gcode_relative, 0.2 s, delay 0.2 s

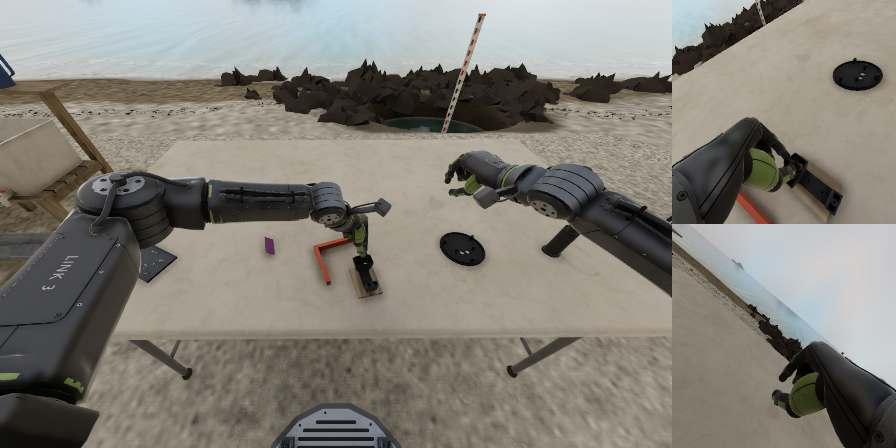R 562 -273 242, 48 13 -87, 84 22 50, 5, tips 15 33 124, 16 62 125, 6 44 74, -10 41 66, -21 39 59. L 495 -73 87, -24 -23 -94, -94 30 17, 1, tips 16 -34 124, 16 -57 126, 6 -44 69, -10 -41 61, -21 -40 56. Base. Head 0 45. Camera 104 -2 574, 71 0 -71, 0 -100 0

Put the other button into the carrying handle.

T1 G91 G1 X0.0 Y0.0 Z0.0 A0.0 B0.0 C0.0 S5.3
T2 G91 G1 X0.0 Y0.0 Z0.0 A0.0 B0.0 C0.0 S0.0
